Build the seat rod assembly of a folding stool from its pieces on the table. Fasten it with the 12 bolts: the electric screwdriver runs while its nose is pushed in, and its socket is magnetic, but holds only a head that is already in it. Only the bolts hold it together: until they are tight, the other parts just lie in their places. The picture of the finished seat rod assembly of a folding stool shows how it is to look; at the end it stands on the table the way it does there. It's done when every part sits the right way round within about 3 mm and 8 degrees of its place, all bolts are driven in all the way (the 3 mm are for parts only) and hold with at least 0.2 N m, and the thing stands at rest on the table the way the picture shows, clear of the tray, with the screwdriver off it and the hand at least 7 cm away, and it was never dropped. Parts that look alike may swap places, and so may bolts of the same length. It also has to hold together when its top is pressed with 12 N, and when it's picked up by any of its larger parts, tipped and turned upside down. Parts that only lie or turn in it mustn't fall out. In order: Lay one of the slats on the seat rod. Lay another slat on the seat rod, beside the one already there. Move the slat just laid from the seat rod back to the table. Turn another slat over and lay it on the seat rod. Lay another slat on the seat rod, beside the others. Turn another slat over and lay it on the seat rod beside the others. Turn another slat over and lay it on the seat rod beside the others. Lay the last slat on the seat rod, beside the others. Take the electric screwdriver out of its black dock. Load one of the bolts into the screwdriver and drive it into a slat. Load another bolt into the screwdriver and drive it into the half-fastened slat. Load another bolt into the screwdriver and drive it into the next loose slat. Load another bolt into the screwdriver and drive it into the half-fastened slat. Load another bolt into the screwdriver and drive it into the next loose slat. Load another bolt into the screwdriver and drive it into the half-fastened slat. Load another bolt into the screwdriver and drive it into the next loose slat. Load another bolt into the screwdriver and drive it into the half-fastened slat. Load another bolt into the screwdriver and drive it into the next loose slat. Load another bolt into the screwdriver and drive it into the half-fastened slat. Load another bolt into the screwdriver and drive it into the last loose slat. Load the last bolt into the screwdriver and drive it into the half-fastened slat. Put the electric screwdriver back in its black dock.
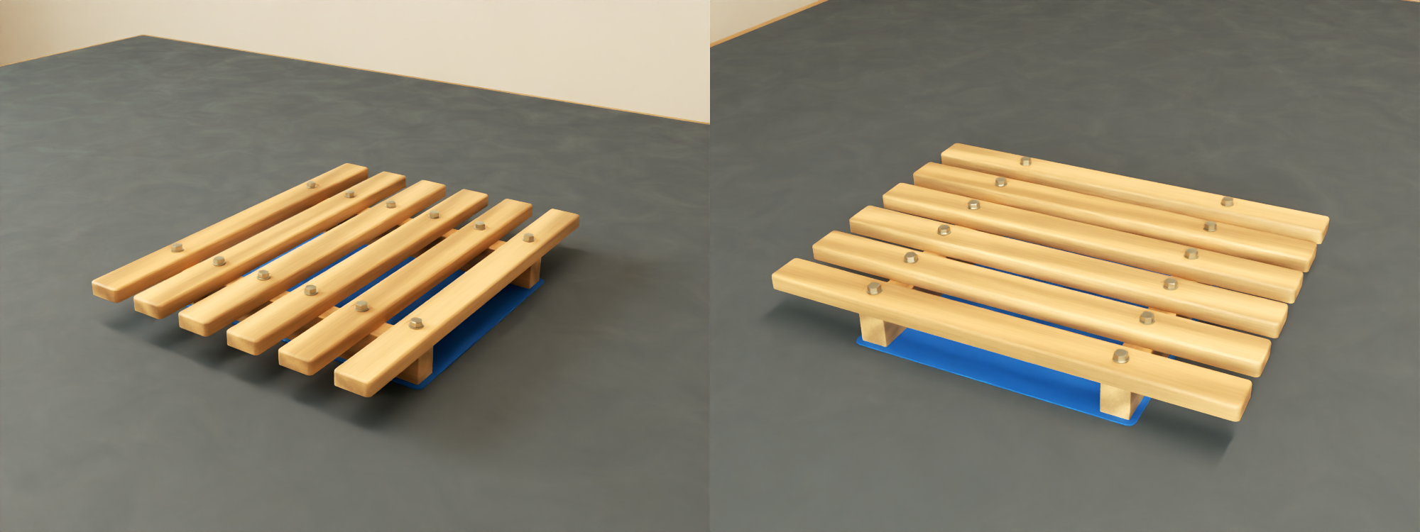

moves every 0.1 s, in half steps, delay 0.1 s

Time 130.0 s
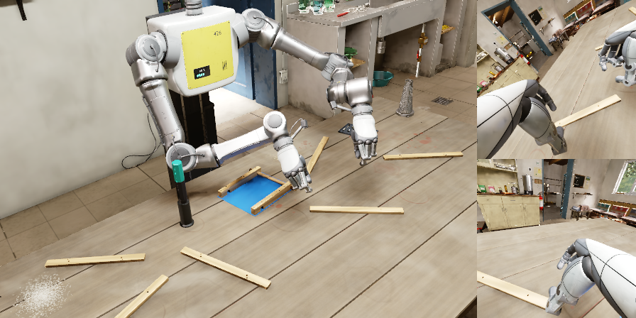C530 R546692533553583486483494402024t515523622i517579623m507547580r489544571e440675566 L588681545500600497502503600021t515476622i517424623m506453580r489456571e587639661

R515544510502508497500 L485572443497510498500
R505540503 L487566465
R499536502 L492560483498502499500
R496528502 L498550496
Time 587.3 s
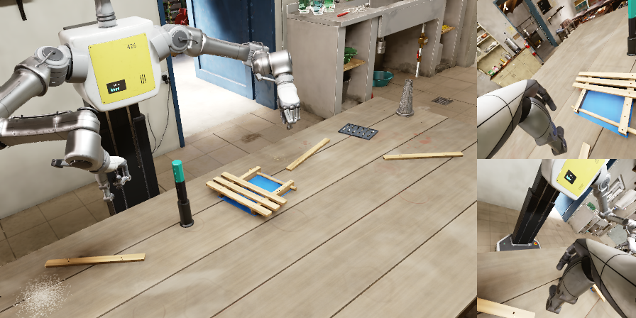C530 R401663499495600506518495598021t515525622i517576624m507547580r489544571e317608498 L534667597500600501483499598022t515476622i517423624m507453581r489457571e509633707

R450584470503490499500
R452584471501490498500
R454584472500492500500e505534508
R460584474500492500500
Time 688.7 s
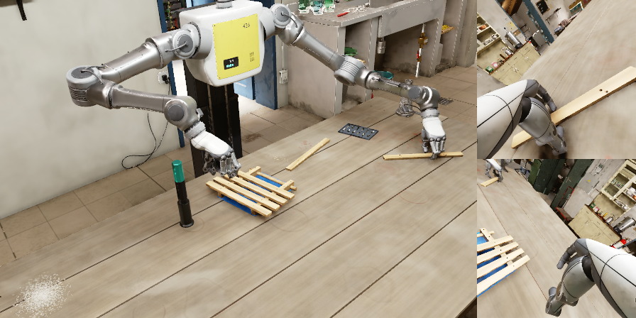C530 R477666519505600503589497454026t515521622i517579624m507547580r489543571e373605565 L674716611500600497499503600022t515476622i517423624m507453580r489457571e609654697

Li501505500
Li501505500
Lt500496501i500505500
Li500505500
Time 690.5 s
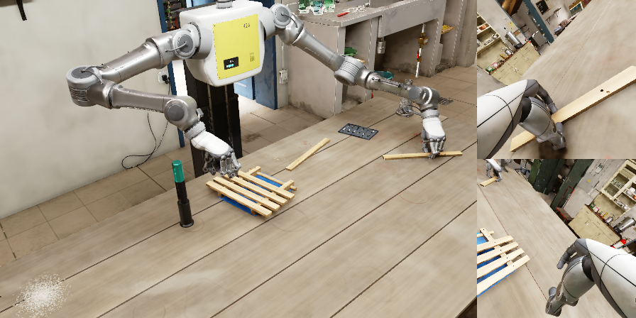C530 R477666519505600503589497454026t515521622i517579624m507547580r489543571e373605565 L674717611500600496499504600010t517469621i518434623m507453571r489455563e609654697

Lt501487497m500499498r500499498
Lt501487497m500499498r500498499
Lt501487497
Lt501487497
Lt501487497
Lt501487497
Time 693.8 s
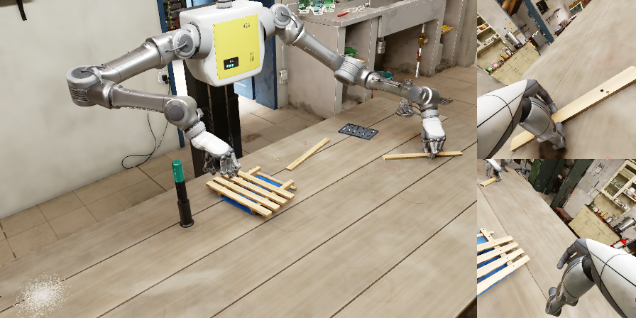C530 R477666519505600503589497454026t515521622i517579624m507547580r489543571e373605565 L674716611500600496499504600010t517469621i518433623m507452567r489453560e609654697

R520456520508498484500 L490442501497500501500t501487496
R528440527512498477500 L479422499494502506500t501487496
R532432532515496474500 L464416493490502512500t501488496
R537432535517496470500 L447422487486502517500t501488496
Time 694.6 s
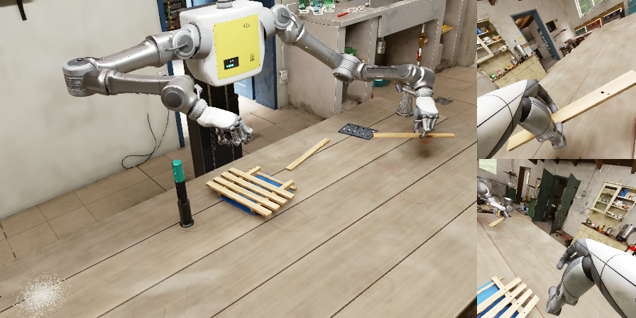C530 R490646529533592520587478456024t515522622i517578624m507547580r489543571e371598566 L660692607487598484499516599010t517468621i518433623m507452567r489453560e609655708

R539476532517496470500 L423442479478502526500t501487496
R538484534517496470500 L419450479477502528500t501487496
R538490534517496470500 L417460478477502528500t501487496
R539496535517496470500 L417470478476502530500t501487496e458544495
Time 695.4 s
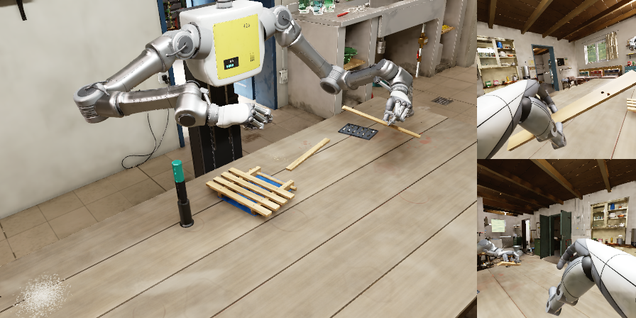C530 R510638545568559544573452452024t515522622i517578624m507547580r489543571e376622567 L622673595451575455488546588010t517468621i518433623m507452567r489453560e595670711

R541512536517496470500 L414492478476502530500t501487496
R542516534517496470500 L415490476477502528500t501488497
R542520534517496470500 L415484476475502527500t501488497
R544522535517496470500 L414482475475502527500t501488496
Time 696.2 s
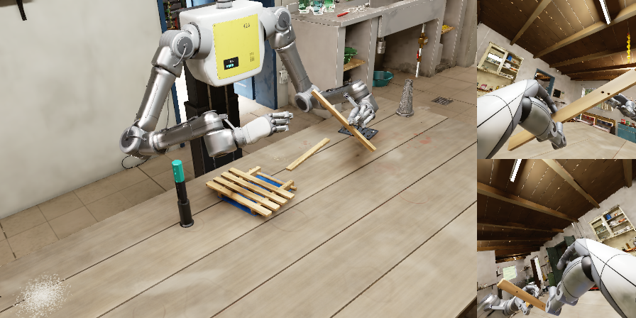C530 R530644560581512558551437442024t515522622i517578624m507547580r489543571e400670586 L583666583428529438467565568010t517468621i518433623m507452567r489453560e565687705

R556528543512498477500 L420470477477502525500t501488496e475508498
R558520547508498484500 L425470480480502523500t501487496e488504500
R547508538505498492500 L440478485485502519500t501487497e496502500
R530502527 L458486492490500512500t501488497e497500498
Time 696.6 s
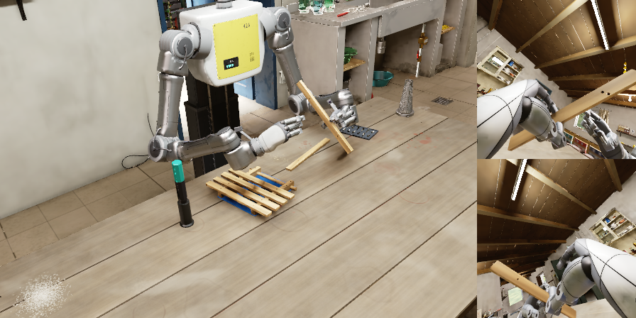C530 R541650569580492560541434437024t515522622i517578624m507547580r489543571e419685602 L565658577424505436456568558010t517468621i518433623m507452567r489453560e558689704

R515500514 L476492497494500506500t501488496i502512495
Lt501487496
Lt501487496
Lt501488496
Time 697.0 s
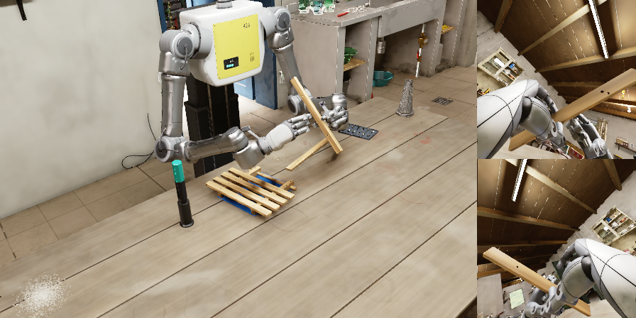C530 R546650573579491560541435436024t515522622i517578624m507547580r489543571e422686604 L559656575423497436452568555010t517468621i518433623m507452567r489453560e557689704

Lt501488496
Lt501488496
Lt501488497
Lt501488497
Lt501487497
Lt501487496
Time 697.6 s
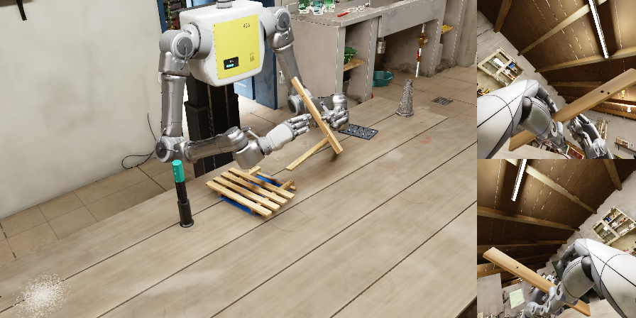C530 R546650573579491560541435436024t515522622i517578624m507547580r489543571e422686603 L559656575423497436452568555010t517468621i518433623m507452567r489453560e557689704

Lt501487496
Lt501487496
Lt501488496
Lt501488496
Lt501488496
Lt501488496
Lt501488496
Lt501488496
Lt501488497
Lt501488497
Lt501488497
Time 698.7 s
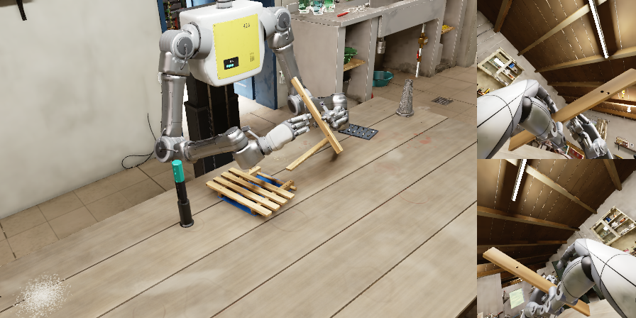C530 R546650572579491560541435436024t515522622i517578624m507547580r489543571e422686603 L559656575423497436452568555010t517468621i518433623m507452567r489453560e557689704

Lt501487496
Lt501487496
Lt501487496
Lt501487496
Lt501487496
Lt501487496
Lt501487496
Lt501487496
Lt501487496
Lt501487496
Lt501487496
Lt501487496
Lt501487496
Lt501487496
Lt501487496
Lt501487496
Lt501487496
Lt501487496
Lt501487496
Lt501487496
Lt501487496
Lt501487496
Lt501487496
Lt501487496
Lt501487496
Lt501487496
Lt501487496
Lt501487496
Lt501487496
Lt501487496
Lt501487496
Lt501487496
Lt501487496
Lt501487496
Lt501487496
Lt501487496
Lt501487496
Lt501487496
Lt501487496
Lt501487496
Lt501487496
Lt501487496
Lt501487496
Lt501487496
Lt501487496
Lt501487496
Lt501487496
Lt501487496
Lt501487496
Lt501487496
Lt501487496
Lt501487496
Lt501487496
Lt501487496
Lt501487496
Lt501487496
Lt501487496
Lt501487496
R504498505499498502500 Lt501487496
R516500513499496502500 Lt501487496
R529500518499492502500 Lt501487496
R538498527498490503500 Lt501487496
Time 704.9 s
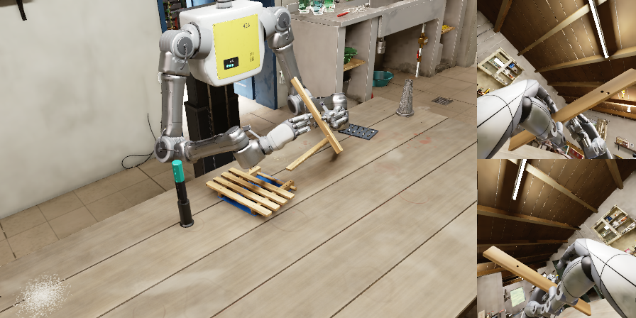C530 R547650573579492561542435437024t515522622i517578624m507547580r489543571e423686602 L559656575423497436452568555010t517468621i518433623m507452567r489453560e557689704

R538498527498490503500e525492473 Lt501487496
R528498523 Lt501487496
R520498517 Lt501487496
R515496514 Lt501487496
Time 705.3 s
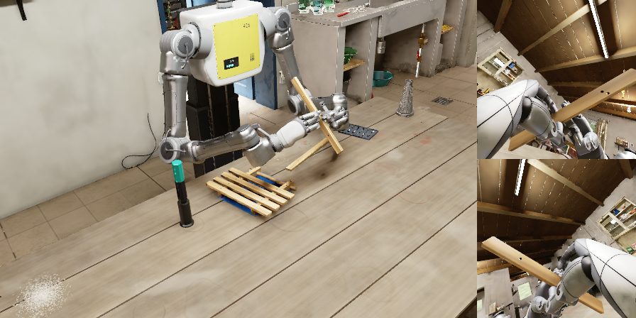C530 R554651578575493566547435440024t515522622i517578624m507547580r489543571e428685598 L560656575423497436452568555010t517468621i518433623m507452567r489453560e557689704

R511498509 Lt501487496
Lt501487496
Lt501487496
Rt500501500i500499500 Lt501487496
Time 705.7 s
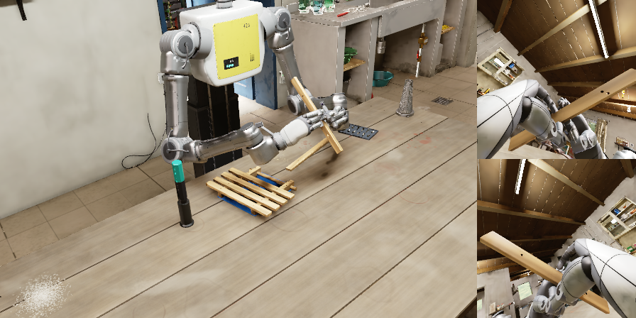C530 R557651580575494566547435440024t515522622i517578624m507547580r489543571e430685599 L560656575423497436452568555010t517468621i518433623m507452567r489453560e557689704

Rt501504500i501495500 L499498502t501487496
Rt501505500 Lt501487496
Rt501505500i501495500 Lt501487496
Rt501505500i500495500 Lt501487496
Rt501505500i500495500 Lt501487496
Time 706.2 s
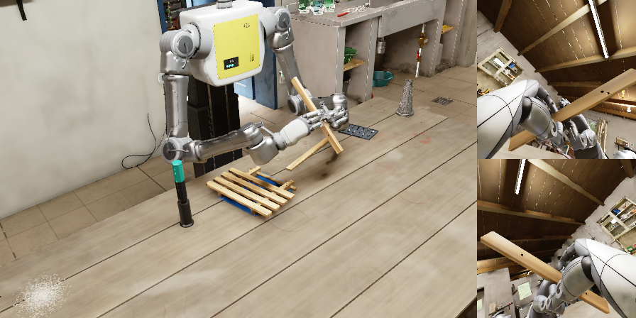C530 R557651580575494566547435440017t516527622i518573624m507547580r489543571e430685598 L560656575423497436452568555010t517468621i518433623m507452567r489453560e557689704

Rt501505500i500495500 Lt501487496
Rt501505500i501495500 Lt501487496
Rt500502500i500497499 Lt501487496
Rt500506498i501493496m500500498r500500498 Lt501487496
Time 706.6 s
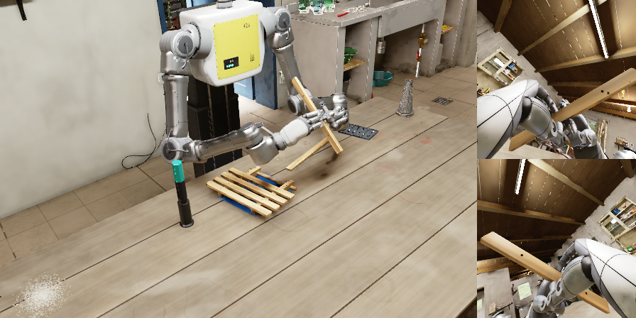C530 R557651580575494566547435440011t516531622i518569624m507547580r489543571e430685599 L560656575423497436452568555010t517468621i518433623m507452567r489453560e557689704

Rt501511496i502488494m500500496r500500497 Lt501487496
Rt501513496i502487494r500500497 Lt501487496
Rt501514496i502487495m500500497r500500497 Lt501487496
Rt501513496m500500497r500500497 Lt501487496
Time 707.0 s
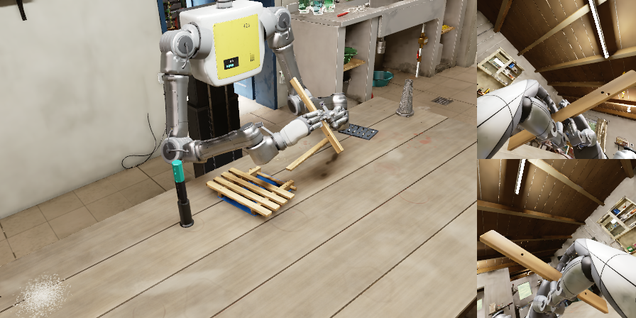C530 R557651580575494566547435440009t517532622i518568623m507547576r489543568e430685598 L559656575423497436452568555010t517468621i518433623m507452567r489453560e557689704

Rt501513496m500500497r500500497 Lt501487496
Rt501513496m500500497r500500497 Lt501487496
Rt501513496m500500497r500501497 Lt501487496
Rt501513496m500500497r500501497 Lt501487496
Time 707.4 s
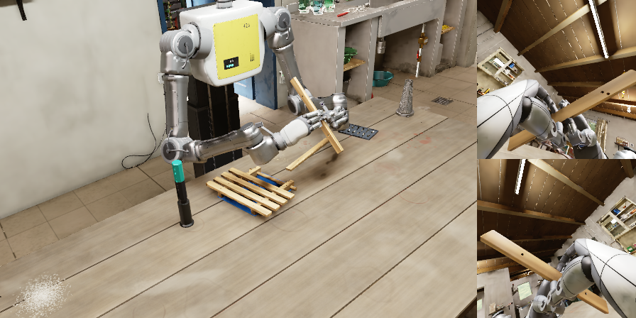C530 R557651580575494566547435440009t517533622i518568623m507547573r489543565e430685599 L559656575423497436452568555010t517468621i518433623m507452567r489453560e557689704

Rt501513496m500500497r500501497 Lt501487496
Rt501513496m500500497r500501498 Lt501487496
Rt501513496m500501498 Lt501487496
Rt501513496m500501498r500502499 Lt501487496
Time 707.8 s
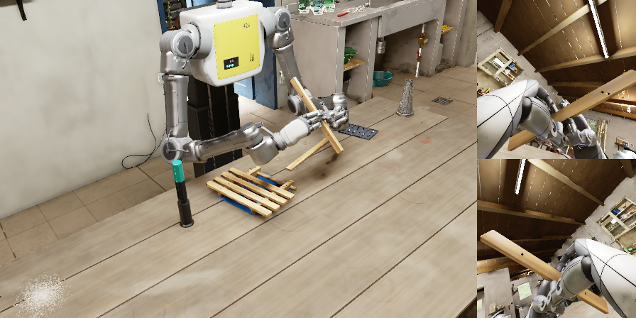C530 R557651580575494566547435440009t517533622i518568623m507548569r489545561e430685599 L560656575423497436452568555010t517468621i518433623m507452567r489453560e557689704

Rt501513496 Lt501487496
Rt501513496 Lt501487496i502511495
Rt501513496 Lt501487496
Rt501513496 Lt501487496
Rt501513496 Lt501487496
Rt501513496 Lt501487496
Rt501513496 Lt501487496
Rt501513496 Lt501487496
Rt501513496 Lt501488496
Rt501513496 Lt501494498i501505498
Rt501513496 Lt500501500i500500501
Rt501513496 Li500499500
Rt501513496
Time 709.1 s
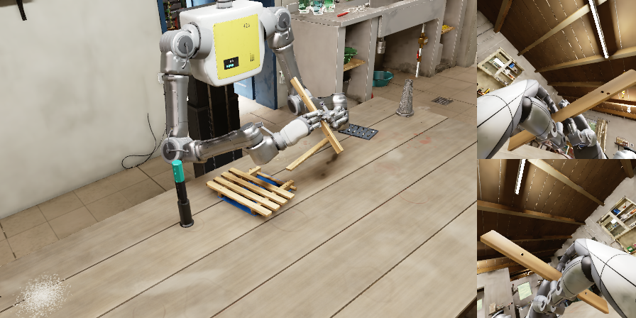C530 R557651580575494566547435440009t517533622i518568623m507548567r489547560e430685599 L560656575423497436452568555011t517469621i518433624m507452567r489453560e557689704

Rt501513496 Lt500501500i500499499
Rt501513496 Lt500501500i500499500
Rt501513496 Lt499505500i499494500m500500501r500501501
Rt501513496 Lt499509500i499490500m500501506r500502505
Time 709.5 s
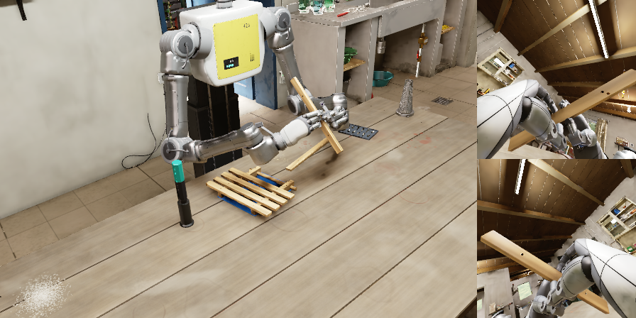C530 R557651580575494566547435440009t517533622i518568623m507548567r489547560e430685599 L560656575423497436452568555014t516471622i518431624m507452567r489453560e557689704

Rt501513496 Lm500500507r500503507
Rt500513496 Lt499504501m500500506r500503507
Rt500513496 Lm500500506r500501506
Rt500513496 Lm500501505
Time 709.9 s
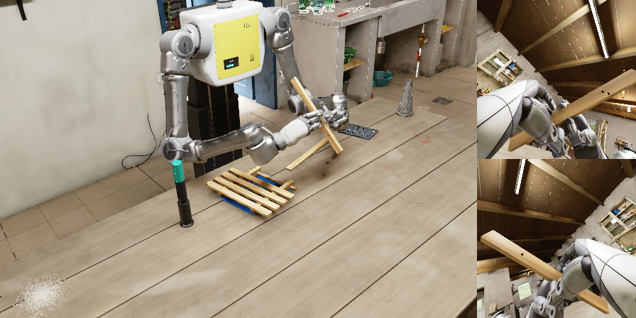C530 R557651580575494566547435440009t517533622i518568623m507548567r489547560e430685599 L560656575423497436452568555026t515479622i517421624m507452575r489457568e557689704

Rt500513496 Lt500499500m500501505
Rt500513496 Lr500500501
Rt500513496 L500498504
Rt500513496 L503498507
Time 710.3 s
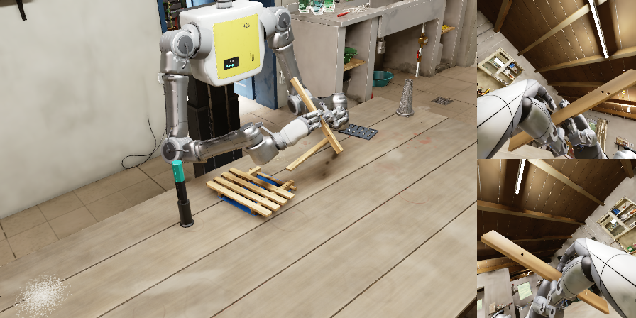C530 R557651580575494566547435440009t517533622i518568623m507548567r489547560e430685599 L560656575423497436452568555025t515478622i517421624m507453580r489456571e557689704

Rt500513496 L508498510
Rt500513496 L512498515
Rt500513496 L518500521
Rt500513496 L524500525
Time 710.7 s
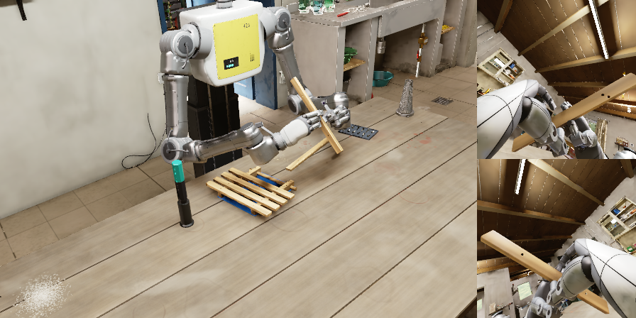C530 R557651580575494566547435440009t517533622i518568623m507548567r489547560e430685599 L562656578423497436452568555025t515478622i517421624m507453580r489456571e558689706

R491500496499498502500t500513496 L526500526
R477502488496498502500t500513496 L524500525
R469508482490496505500t500513496 L531502529501500498500e522492521
R468516487481490511500t500513496 L543504540506500494500
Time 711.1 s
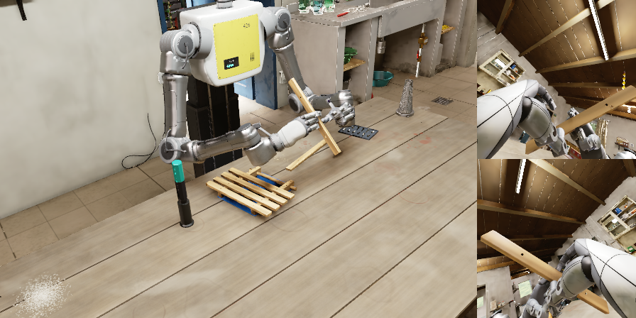C530 R555651579574495567548435441009t517533622i518568623m507548567r489547560e428684598 L567657582423497436452568555025t515478622i517421624m507453580r489456571e559689709

R471520493474486514500t500513496 L553502546512498489500
R472522499470484514500t500513496 L556500546518498483500
R473524502469484515500t500513496 L549500541520498480500
R473524502469484518500t500513496 L543500540523498479500
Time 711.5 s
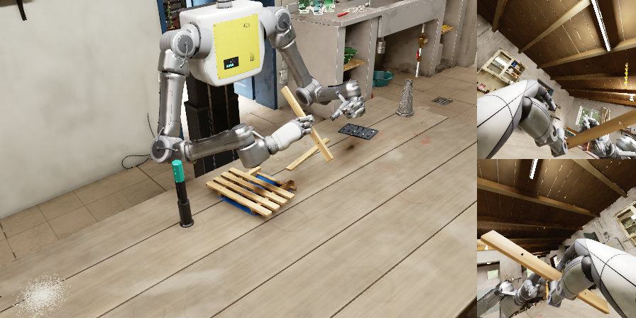C530 R548657577566517573560430461009t517533622i518568623m507548567r489547560e422679589 L580658592425512435458567561025t515478622i517421624m507453580r489456571e570684720

R473524502469484518500t500513496e477460447 L537500538523496479500
R472524503469484515500t500513496 L537500535521496478500
R470524502469484515500t500513496 L537502535521496478500
R473522502469486515500t500513496 L537502535524496477500
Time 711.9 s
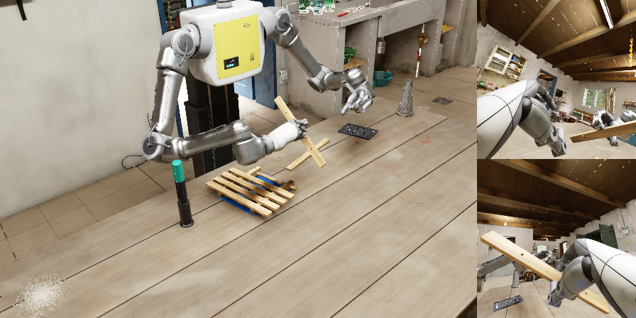C530 R542663578556539573571432482009t517533622i518568623m507548567r489547560e417672579 L588659600429532437465562570025t515478622i517421624m507453580r489456571e585674732

R473522502470486517500t500513496 L538502537524496477500
R472524503469484518500t500513496 L537502535523498479500
R472526503468484517500t500513496 L538502534523498479500
R475526503469484515500t500513496 L539500535522496476500
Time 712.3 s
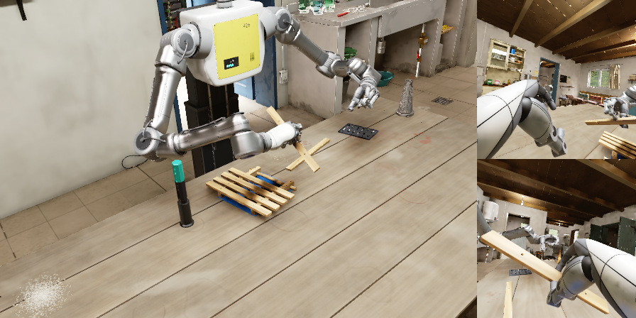C530 R535671578540564566581442508009t517533622i518568623m507548567r489547560e414664572 L598661609439556444474553581025t515478622i517421624m507453580r489456571e596660742

R476524504470484517500t500513496 L539500535522496476500
R475522503470484517500t500513496 L537500535523496479500
R475524503470486517500t500513496 L537500535523498479500
R478526505469486515500t500513496 L537502535524498477500
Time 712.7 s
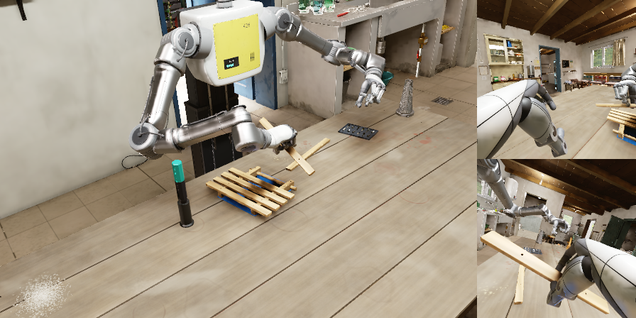C530 R530677578526580555584454527009t517533622i518568623m507548567r489547560e413657566 L606662616450572452479543588025t515478622i517421624m507453580r489456571e603648748

R475528505468484517500t500513496 L537504535524496477500
R475528505469484518500t500513496 L535504534523496479500
R472528506470486517500t500513496 L536502533523496479500
R472528506469486515500t500513496 L534500532522498476500
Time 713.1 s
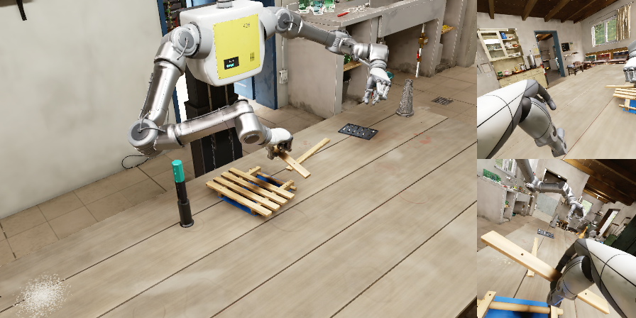C530 R524685578508594534585476547009t517533622i518568623m507548567r489547560e413652561 L617664625465588467483529594025t515478622i517421624m507453580r489456571e607637752

R472530506469484515500t500513496 L534500532522498476500
R474528507470484517500t500513496 L534502532524496477500
R474528507470484517500t500513496 L534506532524496477500
R472530506469484515500t500513496 L533506531524496477500
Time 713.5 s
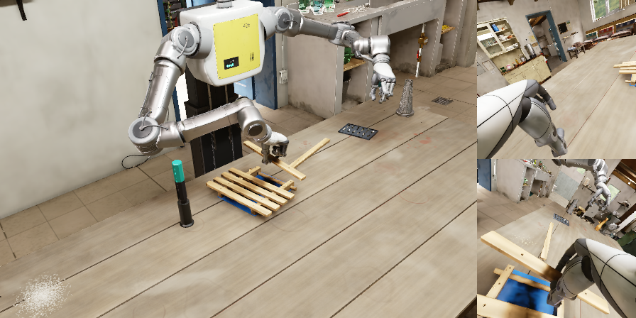C530 R518692579493599512580498560009t517533622i518568623m507548567r489547560e414649559 L626665633481597482484515598025t515478622i517421624m507453580r489456571e611628754

R475536505471486515500t500513496 L531504529522498481500
R480542506477490514500t500513496 L531504529521498482500
R487544506485492509500t500513496 L525504523517498485500
R492542505t500513496 L517502518510498488500
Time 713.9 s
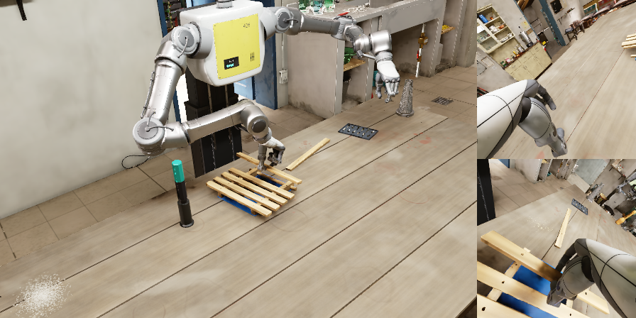C530 R513701579482598492573519565009t517533622i518568623m507548567r489547560e417650558 L634666640495600498483501599025t515478622i517421624m507453580r489456571e613621754

R495528504t500513496 L508500510507500493500
R497510501498500499500t500513496 L501498503502500497500
Rt500513496
Rt500513496
